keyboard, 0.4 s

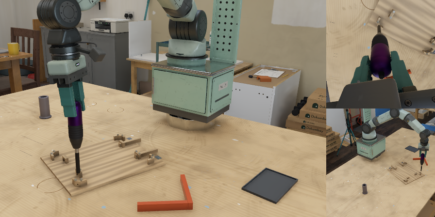R -207 264 749, 9 100 -2, 22 0 98, 34. Camera 485, 1 33 95, 100 -2 0

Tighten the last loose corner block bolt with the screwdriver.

> d6 f7 s2 x34
